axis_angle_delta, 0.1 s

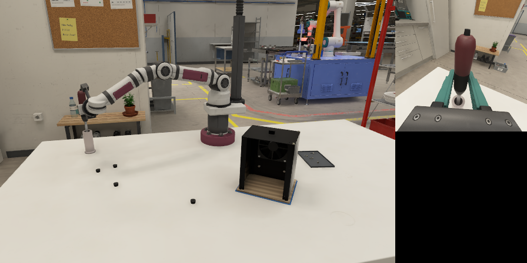R 2 -609 188, -87 -40 -30, -42 91 0, 31. Camera 1206 -345 497, -92 19 -34, 20 98 -1

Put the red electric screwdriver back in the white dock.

position: 0.1 0.0 -2.6; rotation: 0.46 -0.88 0.14 0.2; gripper: 0.1
